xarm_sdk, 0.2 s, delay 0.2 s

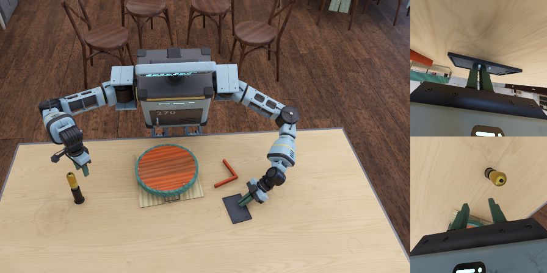R 456 -414 247, -1 0 -100, -71 -71 1, 44. L 519 287 18, 20 -73 -65, 96 26 0, 6. Base. Camera 1505 -17 1495, -70 8 -71, 9 100 3
right.set_servo_cartesian([455.7, -414.0, 247.2, 179.7, 0.3, -45.1])
right.set_gripper_position(343)
left.set_servo_cartesian([519.4, 286.5, 18.4, 180.0, 49.1, 105.3])
left.set_gripper_position(47)
base.move(0.0, 0.0, 0.0)

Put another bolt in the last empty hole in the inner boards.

right.set_servo_cartesian([455.8, -414.0, 247.2, 179.7, 0.3, -45.1])
left.set_servo_cartesian([512.7, 278.5, 79.9, 183.6, 42.8, 108.5])
left.set_gripper_position(0)
base.move(-0.1, 0.2, 0.0)
